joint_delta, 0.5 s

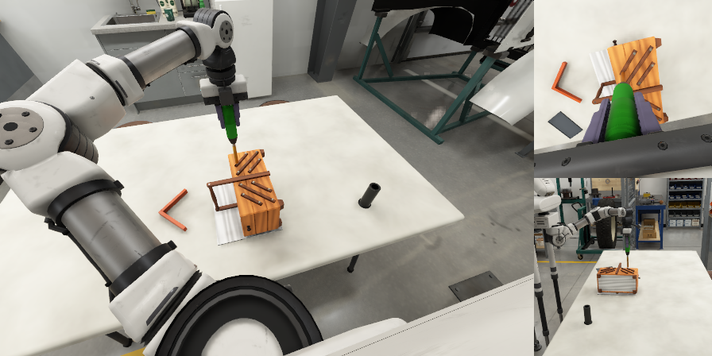R joints -42 112 84 90 67 96 -49, 763 -56 331, 0 -1 -100, -2 -100 1, 32. Torso joints 641. Base. Head -16 49. Camera 245 -21 670, 63 -18 -76, -27 -96 0

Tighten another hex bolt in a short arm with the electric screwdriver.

R502509496494497507501490 B500500500 E500500
